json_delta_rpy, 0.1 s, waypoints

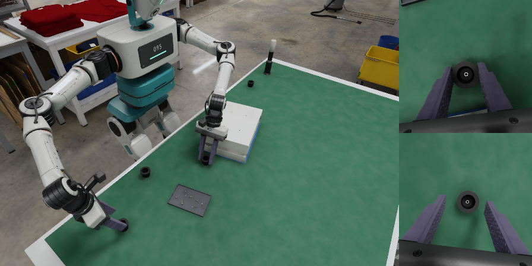R 452 -549 72, 7 34 -94, 98 -19 0, 64. L 510 -125 30, 6 -34 -94, -99 -16 -1, 40. Base. Camera 916 -694 840, -45 58 -68, 79 61 0

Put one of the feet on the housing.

{"right": {"position": {"x": 0.2, "y": 0.5, "z": 0.2}, "rotation": {"roll": 0.5, "pitch": 0.0, "yaw": 0.2}}, "left": {"position": {"x": 9.6, "y": 13.2, "z": 56.0}, "grip": 0.01}}
